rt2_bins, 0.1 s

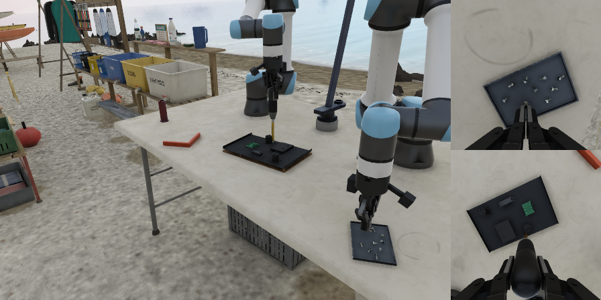R 322 -38 233, 0 1 -100, -26 -97 -1, 36. L 576 549 49, 0 0 -100, 98 21 0, 2. Camera 1263 898 590, -54 -73 -41, -79 61 -6

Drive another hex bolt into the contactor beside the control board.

0 128 128 128 128 128 128 193 128 128 130 128 128 128 255
